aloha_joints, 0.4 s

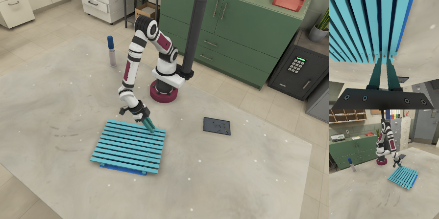R joints 0 37 121 31 51 -162, 297 118 57, -17 48 -86, -94 -35 0, 14. Camera 809 435 902, -59 -30 -75, -54 84 9
[-0.007, 0.640, 2.105, 0.541, 0.884, -2.821, 0.17]

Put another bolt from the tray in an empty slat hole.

[-0.336, 0.531, 2.169, 0.422, 0.651, -2.385, 0.17]
